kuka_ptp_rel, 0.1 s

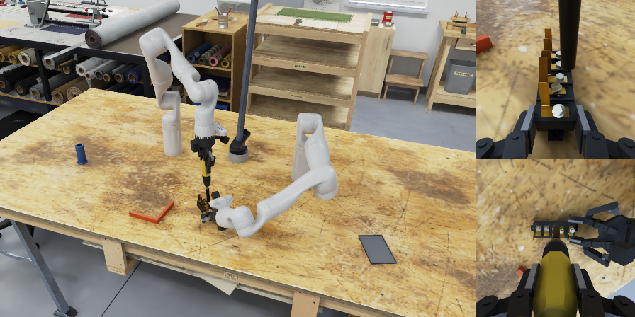R joints 19 36 -38 80 22 71 77, 441 6 221, -1 2 -100, 69 72 1, 31. L joints -16 93 -73 64 25 78 102, 481 41 24, -59 -61 -52, -72 70 0, 36. Camera 1671 512 1078, -81 -25 -53, -31 95 3

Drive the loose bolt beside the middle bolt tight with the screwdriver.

R: PTP_REL {A1 0.04, A2 0.11, A3 0.03, A4 -0.20, A5 0.03, A6 0.09, A7 0.05}
R: GRIP(0.4)
L: GRIP(26.5)
